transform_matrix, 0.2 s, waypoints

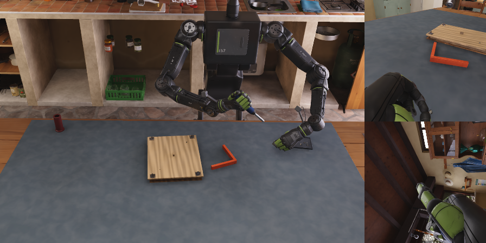R 494 40 386, -14 71 70, 99 12 8, 0, tips 65 95 80, 22 44 71, 5 43 73, -11 40 73, -29 44 71. L 443 212 46, -41 -51 -75, -76 65 -3, 0, tips 18 -40 106, 19 -53 108, 6 -43 70, -10 -41 63, -22 -40 57. Base. Camera 1916 -252 1201, -82 0 -57, 0 100 1
right matrix: 0.031 0.990 -0.139 0.494 -0.699 0.121 0.705 0.040 0.715 0.075 0.695 0.386; gripper: 0.000; thumb: 0.065 0.095 0.080; index: 0.022 0.044 0.071; middle: 0.005 0.043 0.073; ring: -0.011 0.040 0.073; little: -0.029 0.044 0.071
left matrix: -0.510 -0.756 -0.411 0.443 -0.558 0.654 -0.511 0.212 0.655 -0.031 -0.755 0.046; gripper: 0.000; thumb: 0.018 -0.040 0.106; index: 0.019 -0.053 0.108; middle: 0.006 -0.043 0.070; ring: -0.010 -0.041 0.063; little: -0.022 -0.040 0.057
base: 0.000 0.000 0.000

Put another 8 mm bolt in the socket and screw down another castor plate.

right matrix: 0.031 0.990 -0.139 0.494 -0.699 0.121 0.705 0.040 0.714 0.075 0.696 0.387; thumb: 0.064 0.095 0.079; index: 0.022 0.044 0.067; middle: 0.005 0.043 0.068; ring: -0.012 0.041 0.068; little: -0.029 0.044 0.069
left matrix: -0.420 -0.828 -0.370 0.445 -0.591 0.560 -0.581 0.208 0.689 -0.025 -0.725 0.048; thumb: 0.018 -0.041 0.105; index: 0.019 -0.053 0.107; ring: -0.010 -0.041 0.062; little: -0.021 -0.040 0.057
